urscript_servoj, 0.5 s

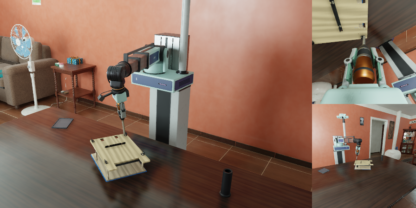R joints -19 92 118 118 1 -106 -132, 656 212 223, -23 -6 -97, -47 -87 17, 34. Torso joints 690. Base. Camera 1729 1131 792, -78 -52 -35, -56 83 3
servoj([-0.3329, 1.6056, 0.118, 0.118, 0.0157, -1.8456, -2.3001])
rq_move(164)
set_torso([0.690])
set_base([0.000, 0.000, 0.0000])

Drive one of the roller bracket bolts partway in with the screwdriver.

servoj([-0.3349, 1.6011, 0.115, 0.115, 0.0120, -1.8296, -2.2983])
rq_move(255)
